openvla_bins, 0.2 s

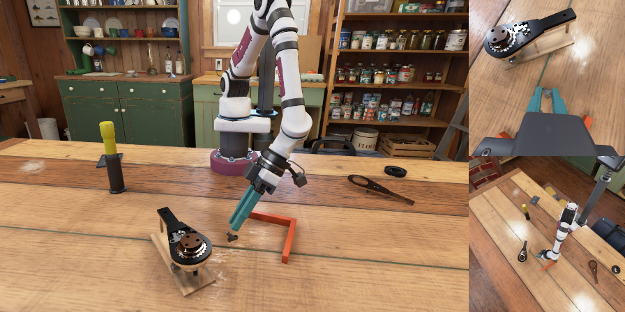R 2 145 577, -52 85 11, -16 -23 96, 17. Camera 395, 1 -93 -38

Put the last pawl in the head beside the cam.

125 126 129 117 181 115 44
